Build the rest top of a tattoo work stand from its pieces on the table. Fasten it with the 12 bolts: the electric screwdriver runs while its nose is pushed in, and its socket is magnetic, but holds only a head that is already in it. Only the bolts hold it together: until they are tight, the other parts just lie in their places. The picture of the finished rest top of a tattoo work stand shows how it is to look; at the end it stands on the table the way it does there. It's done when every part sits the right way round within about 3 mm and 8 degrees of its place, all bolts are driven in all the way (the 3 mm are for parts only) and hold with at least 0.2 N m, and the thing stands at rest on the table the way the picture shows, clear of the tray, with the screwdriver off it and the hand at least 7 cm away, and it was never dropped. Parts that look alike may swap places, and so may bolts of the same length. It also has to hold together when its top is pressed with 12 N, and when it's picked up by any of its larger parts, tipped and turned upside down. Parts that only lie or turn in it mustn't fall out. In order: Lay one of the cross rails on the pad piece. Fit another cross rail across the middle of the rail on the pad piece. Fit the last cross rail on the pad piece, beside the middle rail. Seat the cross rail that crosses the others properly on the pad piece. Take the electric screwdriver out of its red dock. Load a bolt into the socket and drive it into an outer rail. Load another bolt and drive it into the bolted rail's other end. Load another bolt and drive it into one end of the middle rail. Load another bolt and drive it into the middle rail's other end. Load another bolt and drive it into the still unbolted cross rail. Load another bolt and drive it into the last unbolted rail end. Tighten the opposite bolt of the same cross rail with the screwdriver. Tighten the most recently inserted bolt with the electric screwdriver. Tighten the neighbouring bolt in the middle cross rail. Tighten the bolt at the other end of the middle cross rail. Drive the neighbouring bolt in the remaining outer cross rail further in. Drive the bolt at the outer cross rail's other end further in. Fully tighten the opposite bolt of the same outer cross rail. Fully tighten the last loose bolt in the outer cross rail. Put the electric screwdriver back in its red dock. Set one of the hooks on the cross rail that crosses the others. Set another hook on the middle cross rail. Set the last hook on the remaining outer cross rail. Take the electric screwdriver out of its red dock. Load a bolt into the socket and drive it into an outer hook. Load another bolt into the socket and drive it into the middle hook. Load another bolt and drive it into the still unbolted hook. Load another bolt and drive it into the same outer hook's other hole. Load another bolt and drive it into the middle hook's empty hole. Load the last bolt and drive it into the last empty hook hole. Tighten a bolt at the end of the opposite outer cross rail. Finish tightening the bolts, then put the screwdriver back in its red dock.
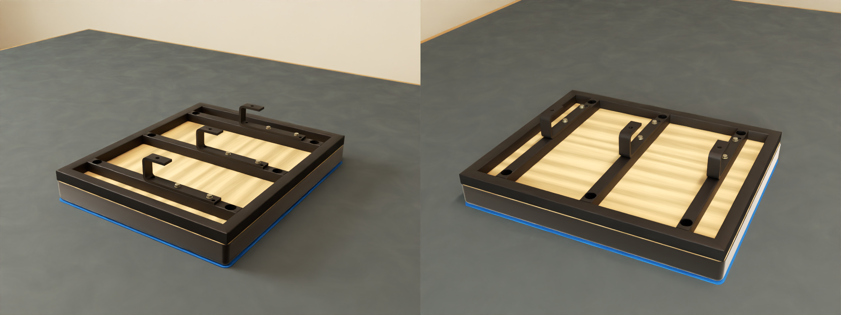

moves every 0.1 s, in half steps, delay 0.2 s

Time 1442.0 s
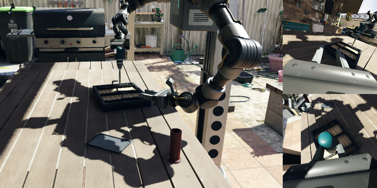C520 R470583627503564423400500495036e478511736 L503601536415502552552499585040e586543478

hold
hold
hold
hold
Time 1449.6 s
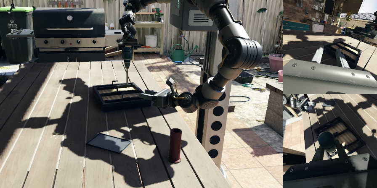C520 R481583631500564423400500500036e483514742 L503601536415502552552499585040e586543478

hold
hold
hold
hold
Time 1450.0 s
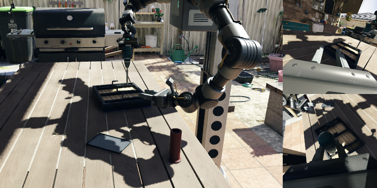C520 R481582631499564423400500501036e483513743 L503601536415502552552499585040e586543478

R500498500
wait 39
R502494500
R504490502500498500500
R515486505500494500500
R523488508500492500500
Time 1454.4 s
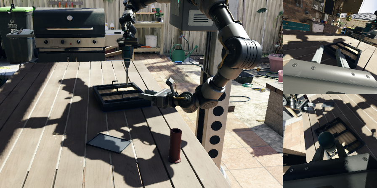C520 R481582631499564423400500501036e483513743 L503601536415502552552499585040e586543478

R531494511500488500500
R531502513498488500500
R521508510
R511508505500496500500
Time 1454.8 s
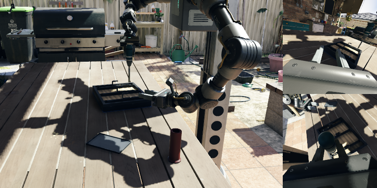C520 R485580632504564424400500495036e484512744 L503601536415502552552499585040e586543478

hold
hold
R500500500
hold
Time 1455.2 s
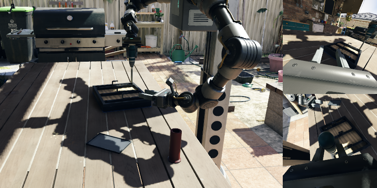C520 R487581633506564424400500492036e485513745 L503601536415502552552499585040e586543478

hold
hold
hold
hold
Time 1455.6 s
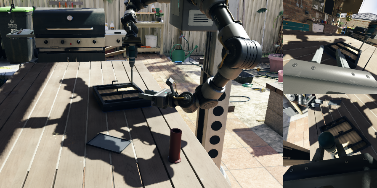C520 R487582633506564424400500492036e485513745 L503601536415502552552499585040e586543478

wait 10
R500500500
R500506500
R500510500
R500510500
R500508500
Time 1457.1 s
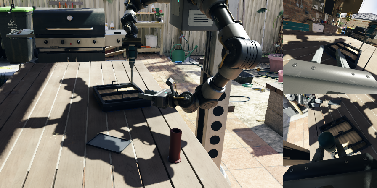C520 R487583633506564424400500492036e485514744 L503601536415502552552499585040e586543478

R500506502e498500496
R502506502
hold
hold
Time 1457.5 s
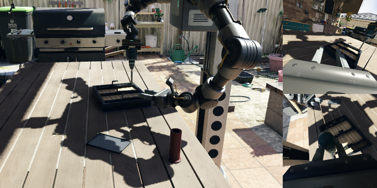C520 R487585633506564424400500492036e485514744 L503601536415502552552499585040e586543478

hold
R500498500
hold
R500500500
R500508500
R500514500
hold
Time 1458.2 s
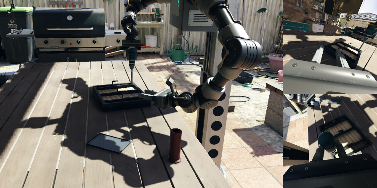C520 R487585633506564424400500492036e485515744 L503601536415502552552499585040e586543478

hold
hold
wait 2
R500498502
hold
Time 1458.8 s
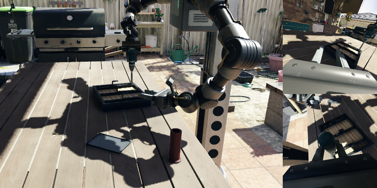C520 R487587633506564424400500492036e485516743 L503601536415502552552499585040e586543478

hold
hold
R500500500
hold
R500502500
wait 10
R500496500500494500500
R502492500500486500500
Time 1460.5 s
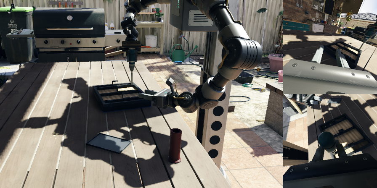C520 R487587633506564423400500492036e485516744 L503601536415502552552499585040e586543478

hold
R500492500
hold
hold
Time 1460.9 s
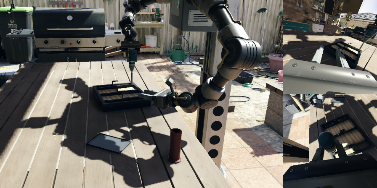C520 R487587633511564424401500486036e484515743 L502601536415502552552499585040e586543478

hold
hold
R500508500
R500518500
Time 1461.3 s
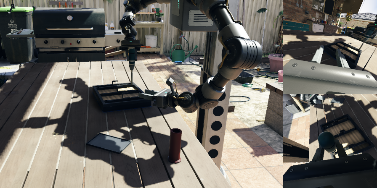C520 R487586633511564424401500486036e484514743 L503601536415502552552499585040e586543478

R502508502500502500500
R500490500
R500498500500500500500
hold
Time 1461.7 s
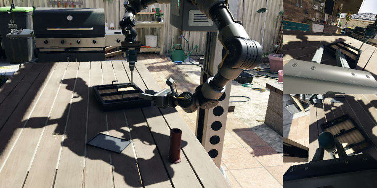C520 R488587633510564424401500486036e484515743 L503601536415502552552499585040e586543478

hold
hold
hold
hold
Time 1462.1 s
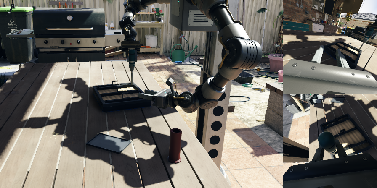C520 R488587633511564424401500486036e484515743 L503601536415502552552499585040e586543478

hold
R500496500
R500492500
R500490500
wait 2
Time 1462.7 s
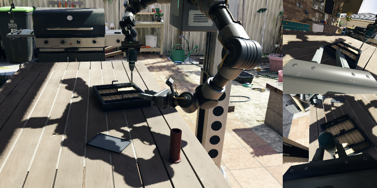C520 R487586633511564424401500486036e484515743 L502601536415502552552499585040e586543478

hold
hold
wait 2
R500500500
R500508500
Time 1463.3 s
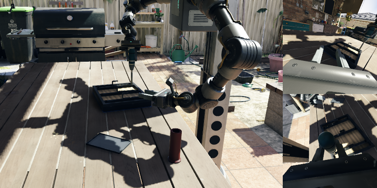C520 R487586633511564424401500486036e484515743 L503601536415502552552499585040e586543478

R500520500
R500510500500502500500
R500492500
R500500500500500500500
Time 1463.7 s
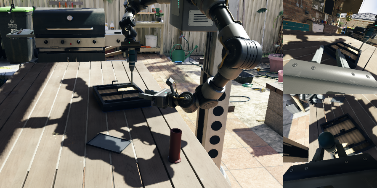C520 R488588633511564424401500485036e484516742 L503601536415502552552499585040e586543478

hold
hold
hold
hold
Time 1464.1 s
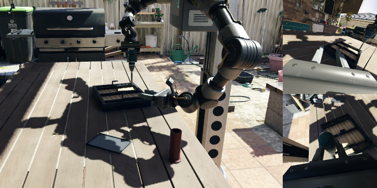C520 R488587633511564424401500485036e484516742 L503601536415502552552499585040e586543478

hold
R500500500
R500494500
R500492500
